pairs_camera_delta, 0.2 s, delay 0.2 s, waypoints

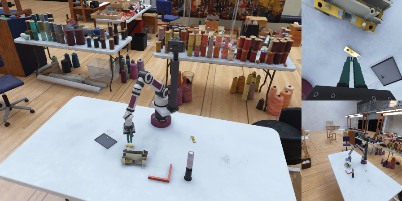R -150 290 1612, -2 76 65, -98 11 -16, 8. Camera 1174, 0 -84 -55

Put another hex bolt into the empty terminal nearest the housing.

position x=+0 y=+2 z=+1 rotation rx=-0.1 ry=+0.1 rz=+0.0 grip=-8
